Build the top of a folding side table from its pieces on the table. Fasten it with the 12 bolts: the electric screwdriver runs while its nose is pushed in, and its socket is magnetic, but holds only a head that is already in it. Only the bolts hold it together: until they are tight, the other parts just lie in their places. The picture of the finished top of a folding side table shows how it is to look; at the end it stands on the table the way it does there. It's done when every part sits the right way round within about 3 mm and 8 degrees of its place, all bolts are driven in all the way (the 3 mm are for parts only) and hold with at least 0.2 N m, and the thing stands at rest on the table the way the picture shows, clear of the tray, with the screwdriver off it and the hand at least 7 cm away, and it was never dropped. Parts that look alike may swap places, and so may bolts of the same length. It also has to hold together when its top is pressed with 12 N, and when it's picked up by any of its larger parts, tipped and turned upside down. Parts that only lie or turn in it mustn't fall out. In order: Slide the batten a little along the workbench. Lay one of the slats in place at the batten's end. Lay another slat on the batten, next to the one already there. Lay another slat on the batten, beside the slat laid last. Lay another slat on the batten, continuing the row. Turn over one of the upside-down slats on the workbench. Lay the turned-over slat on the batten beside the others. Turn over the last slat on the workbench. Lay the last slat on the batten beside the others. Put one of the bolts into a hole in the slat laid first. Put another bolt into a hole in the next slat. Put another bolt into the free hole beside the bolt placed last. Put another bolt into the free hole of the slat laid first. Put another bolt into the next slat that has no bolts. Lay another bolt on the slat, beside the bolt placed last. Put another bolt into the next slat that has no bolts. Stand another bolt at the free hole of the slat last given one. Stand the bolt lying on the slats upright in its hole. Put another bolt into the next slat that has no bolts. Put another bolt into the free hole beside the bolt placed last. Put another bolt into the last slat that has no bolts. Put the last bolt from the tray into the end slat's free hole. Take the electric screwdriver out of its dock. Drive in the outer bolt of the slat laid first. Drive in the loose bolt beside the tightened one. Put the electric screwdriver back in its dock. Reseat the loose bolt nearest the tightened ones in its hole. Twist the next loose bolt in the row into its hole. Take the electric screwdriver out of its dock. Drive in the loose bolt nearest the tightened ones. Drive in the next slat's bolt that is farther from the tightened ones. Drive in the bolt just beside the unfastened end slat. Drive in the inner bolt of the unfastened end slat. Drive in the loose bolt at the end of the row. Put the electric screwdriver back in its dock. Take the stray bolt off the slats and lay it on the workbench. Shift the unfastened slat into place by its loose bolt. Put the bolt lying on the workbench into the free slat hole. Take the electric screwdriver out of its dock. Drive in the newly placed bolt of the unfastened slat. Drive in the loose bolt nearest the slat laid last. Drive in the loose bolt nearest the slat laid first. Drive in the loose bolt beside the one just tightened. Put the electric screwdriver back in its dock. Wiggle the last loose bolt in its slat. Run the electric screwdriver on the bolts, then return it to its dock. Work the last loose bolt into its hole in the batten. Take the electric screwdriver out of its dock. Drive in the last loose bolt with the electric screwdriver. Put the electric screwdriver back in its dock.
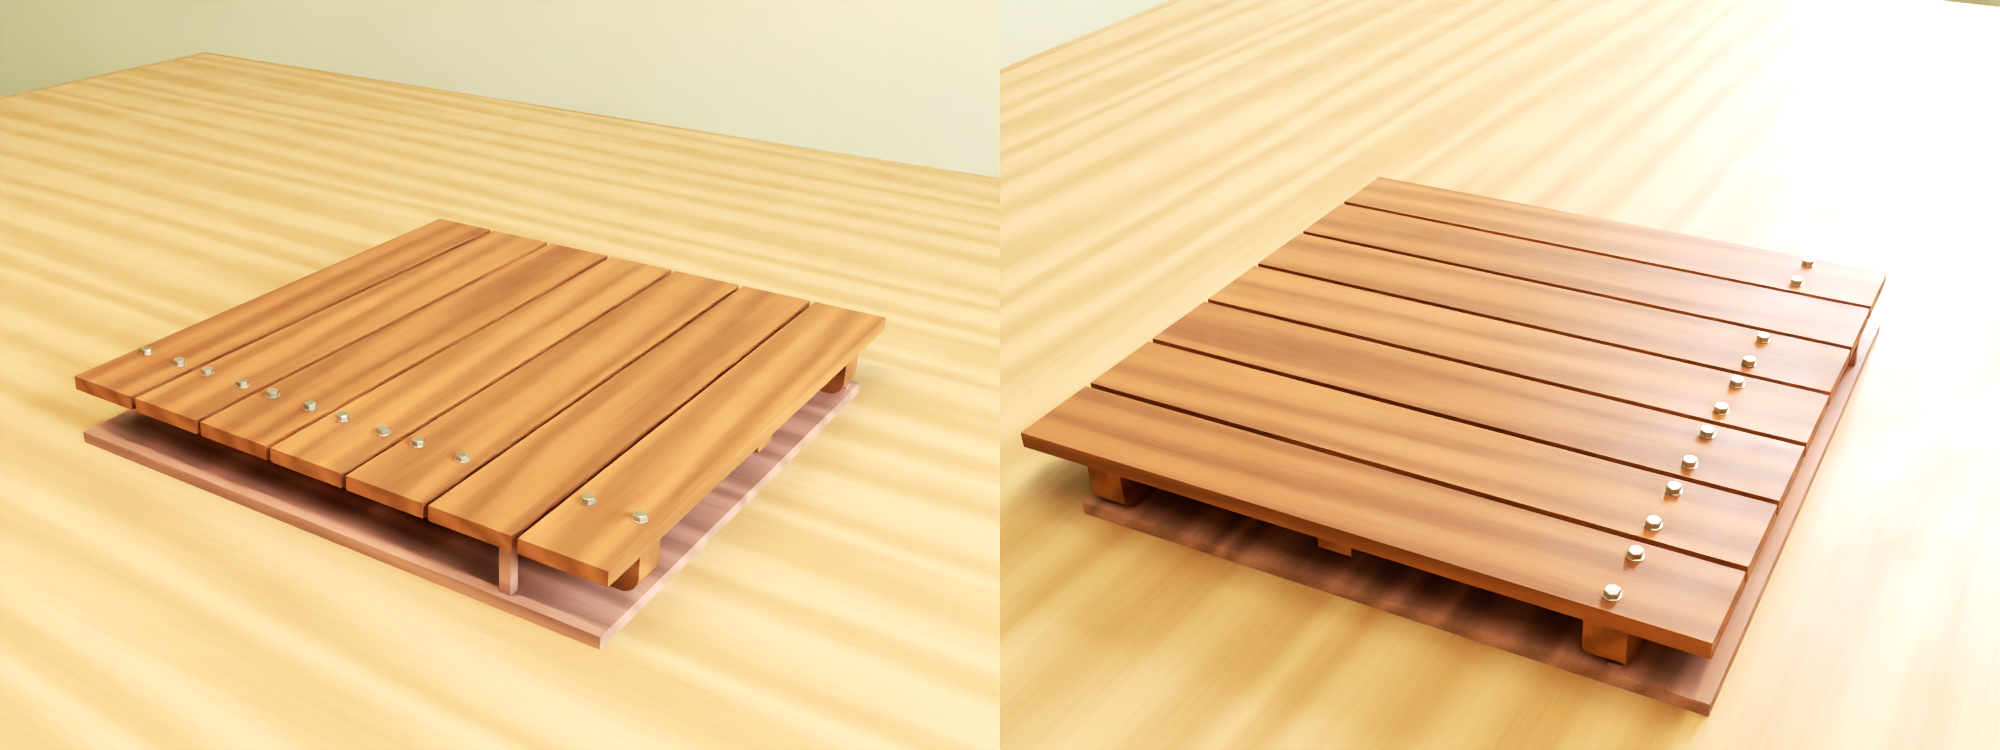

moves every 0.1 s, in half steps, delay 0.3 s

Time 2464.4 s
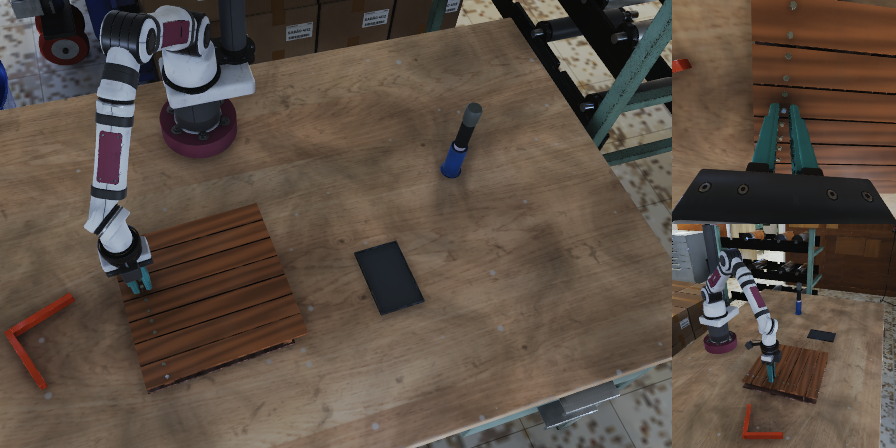C558 R435789388507600503593493536012

R500502500499500504500
R500502500
R500502500
hold
hold
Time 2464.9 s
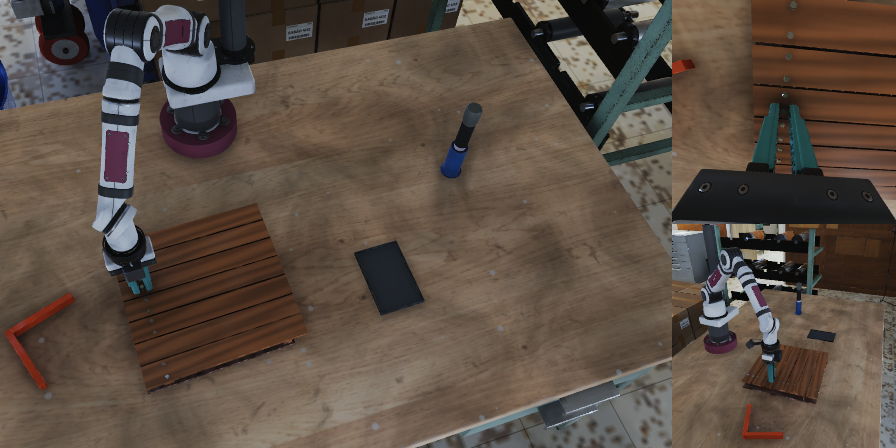C558 R435790388502600501593497536012

hold
hold
hold
R500500500500500500488
hold
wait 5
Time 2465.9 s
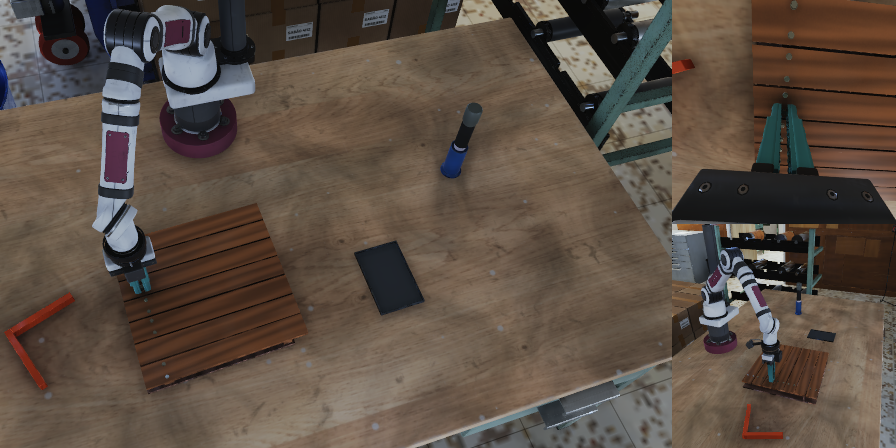C558 R435790388502600501593497536006

hold
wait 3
R500500500500500502500
R500502500499500504500
R500502500497500505500
R500502500499500504500
